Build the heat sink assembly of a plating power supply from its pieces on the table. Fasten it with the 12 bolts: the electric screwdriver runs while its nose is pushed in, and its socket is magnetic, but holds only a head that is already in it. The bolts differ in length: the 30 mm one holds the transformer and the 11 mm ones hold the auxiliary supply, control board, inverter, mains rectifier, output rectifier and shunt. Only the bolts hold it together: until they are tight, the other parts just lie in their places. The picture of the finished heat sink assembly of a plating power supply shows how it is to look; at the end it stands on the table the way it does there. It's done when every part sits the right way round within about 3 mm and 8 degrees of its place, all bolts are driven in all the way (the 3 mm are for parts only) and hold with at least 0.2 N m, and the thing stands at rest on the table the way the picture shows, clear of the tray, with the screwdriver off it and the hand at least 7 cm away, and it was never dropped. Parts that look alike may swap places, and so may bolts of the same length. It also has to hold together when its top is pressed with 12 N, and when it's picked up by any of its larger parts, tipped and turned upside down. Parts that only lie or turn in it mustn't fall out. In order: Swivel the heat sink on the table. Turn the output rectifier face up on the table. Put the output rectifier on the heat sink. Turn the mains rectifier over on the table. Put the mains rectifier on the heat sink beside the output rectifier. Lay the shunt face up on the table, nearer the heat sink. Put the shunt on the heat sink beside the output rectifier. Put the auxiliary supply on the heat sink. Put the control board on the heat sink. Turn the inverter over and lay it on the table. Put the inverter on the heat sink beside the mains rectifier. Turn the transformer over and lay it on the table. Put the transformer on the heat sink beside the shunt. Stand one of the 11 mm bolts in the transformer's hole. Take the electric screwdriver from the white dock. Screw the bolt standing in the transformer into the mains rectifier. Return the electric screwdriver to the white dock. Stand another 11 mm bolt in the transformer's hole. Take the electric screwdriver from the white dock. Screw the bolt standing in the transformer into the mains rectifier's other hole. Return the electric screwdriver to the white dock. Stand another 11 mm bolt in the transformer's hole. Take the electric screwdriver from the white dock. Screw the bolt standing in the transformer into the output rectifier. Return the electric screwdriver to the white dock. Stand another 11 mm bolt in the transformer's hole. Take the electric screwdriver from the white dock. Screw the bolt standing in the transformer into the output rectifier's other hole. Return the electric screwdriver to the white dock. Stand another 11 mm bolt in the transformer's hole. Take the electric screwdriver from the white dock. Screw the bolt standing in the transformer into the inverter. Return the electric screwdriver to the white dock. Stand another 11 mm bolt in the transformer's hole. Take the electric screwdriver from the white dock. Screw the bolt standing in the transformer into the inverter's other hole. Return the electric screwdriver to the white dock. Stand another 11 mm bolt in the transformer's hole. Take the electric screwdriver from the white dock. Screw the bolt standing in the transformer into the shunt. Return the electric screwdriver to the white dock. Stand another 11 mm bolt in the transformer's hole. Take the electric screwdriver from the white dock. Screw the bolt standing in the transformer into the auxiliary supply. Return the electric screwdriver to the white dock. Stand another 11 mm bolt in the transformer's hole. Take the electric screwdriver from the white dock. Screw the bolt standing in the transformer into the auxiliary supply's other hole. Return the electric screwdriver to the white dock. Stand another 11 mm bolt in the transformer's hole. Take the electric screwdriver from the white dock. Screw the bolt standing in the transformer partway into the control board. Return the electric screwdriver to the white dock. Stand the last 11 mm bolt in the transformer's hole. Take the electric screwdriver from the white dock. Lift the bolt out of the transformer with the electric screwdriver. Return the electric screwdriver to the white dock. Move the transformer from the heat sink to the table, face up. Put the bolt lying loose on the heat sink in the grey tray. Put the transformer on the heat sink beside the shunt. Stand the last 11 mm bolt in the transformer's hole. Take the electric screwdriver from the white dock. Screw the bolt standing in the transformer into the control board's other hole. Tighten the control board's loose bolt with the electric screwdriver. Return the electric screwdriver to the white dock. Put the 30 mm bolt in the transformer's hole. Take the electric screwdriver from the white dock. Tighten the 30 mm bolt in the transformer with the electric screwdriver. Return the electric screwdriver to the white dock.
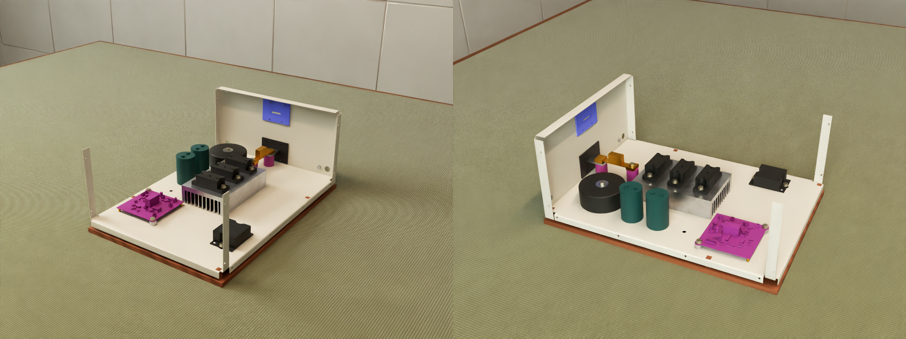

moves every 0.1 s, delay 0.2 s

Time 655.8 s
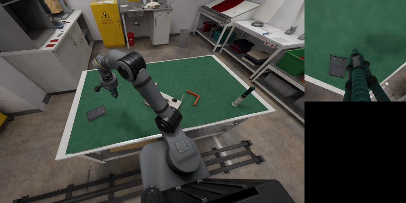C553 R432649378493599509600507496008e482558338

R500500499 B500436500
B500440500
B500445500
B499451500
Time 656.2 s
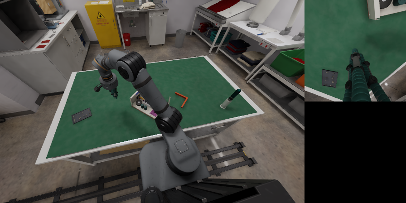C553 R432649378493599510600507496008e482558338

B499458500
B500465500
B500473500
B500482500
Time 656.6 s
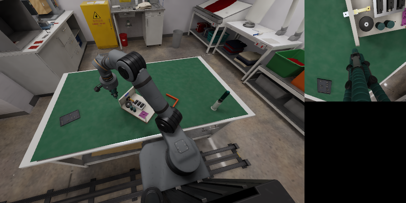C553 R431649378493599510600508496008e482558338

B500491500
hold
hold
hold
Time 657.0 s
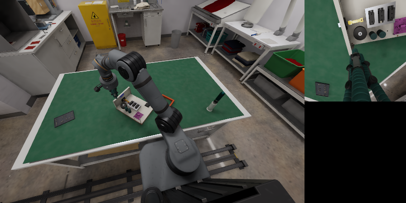C553 R431649378493599509600508496008e482558338

hold
R500500500500501500500
R500500500
hold
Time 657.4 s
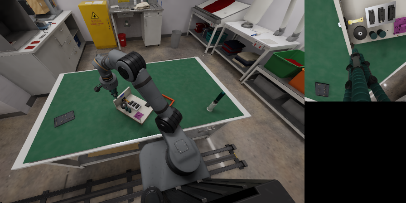C553 R432649378493599510600507496008e482558338

hold
hold
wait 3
R500500499501500499500
R501500498504500496500
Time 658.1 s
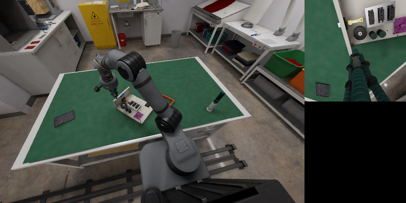C553 R432649378493599510600507496008e482558338

R503500495510501492500
R503500492517501486500
R503499493524501480500
R503498496530502476500
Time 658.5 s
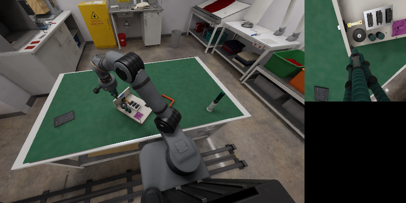C553 R433650377499599517600501495008e480557334

R504499499531502475500
R506502503528502478500
R507509507523502483500
R507518509515501489500
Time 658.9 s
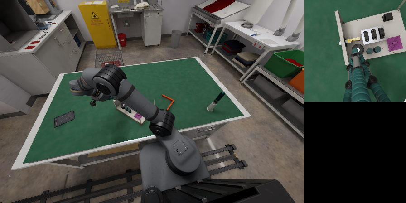C553 R435649375530580552595472488008e462562321

R506526508509500493500
R506531506505500496500
R505531505502500498500
R504529505501500499500
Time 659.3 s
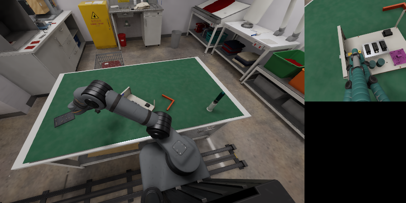C553 R438656378544558569589459477008e449576317

R503525504501500499500
R502517502
R500509501
R500503501
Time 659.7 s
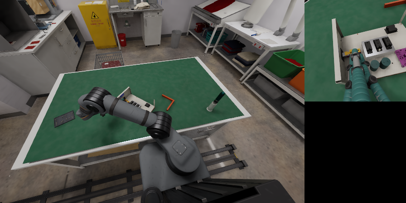C553 R440669380546554570587457476008e445586319

hold
hold
hold
hold
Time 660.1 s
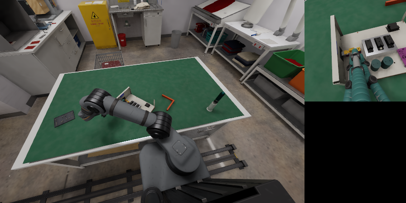C553 R440671381546555570587458476008e444588319

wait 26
R500501500501500500500
R500501500502500499500
R499502499503500498500
R499502499504500497500
R499503499505499497500
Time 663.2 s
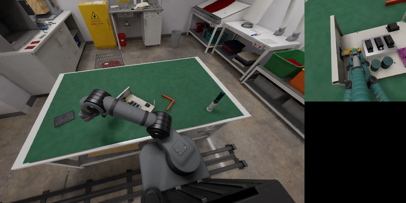C553 R440672381546553571587457475008e444589319

R499504499506499497500
R499504498506500497500
R499503499506500496500
R498503499506499496500
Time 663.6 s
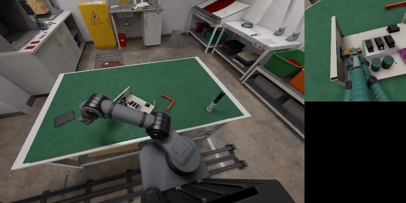C553 R439673380548547574586456473008e441594317

R499504499506499497500
R499504499505499497500
R500504500503500498500
R500504500502500499500
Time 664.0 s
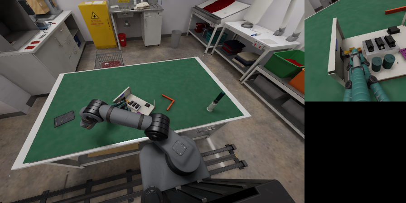C553 R439674380550537579583454469008e438601314

hold
R499502500
hold
R500502500
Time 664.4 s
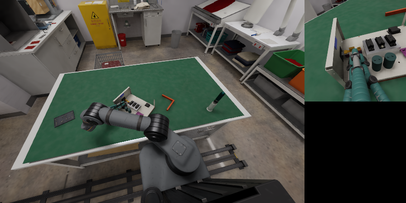C553 R439676380550533580582453467008e437605313

hold
hold
R500501500
hold
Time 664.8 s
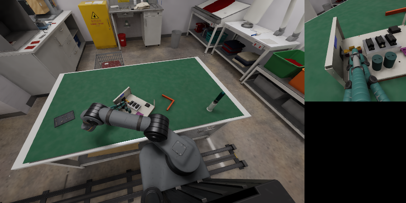C553 R439677380550533580582453468008e437606313

R500501500
R500500500
hold
hold
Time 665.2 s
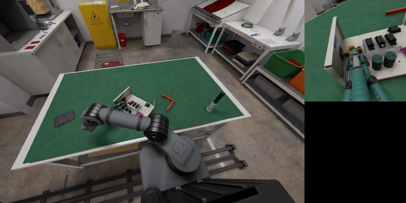C553 R439677380550533580582453468008e437606313

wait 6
R500499500
R500498500
hold
R501499501
hold
